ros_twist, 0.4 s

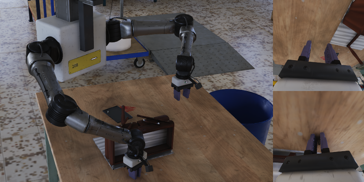R 585 -172 13, 0 1 -100, -4 -100 0, 14. L 504 245 203, 0 0 -100, -31 -95 0, 42. Base. Camera 1549 -1257 1174, -59 66 -46, 74 67 2

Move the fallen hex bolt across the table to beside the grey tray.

right_twist: {linear: {x: 0.000, y: -0.001, z: -0.003}, angular: {x: 0.00, y: 0.00, z: 0.00}}
right_gripper: {position: 0.010}
left_twist: {linear: {x: 0.000, y: 0.000, z: 0.000}, angular: {x: 0.00, y: 0.00, z: 0.00}}
left_gripper: {position: 0.042}
cmd_vel: {linear: {x: 0.000, y: 0.000}, angular: {z: 0.000}}
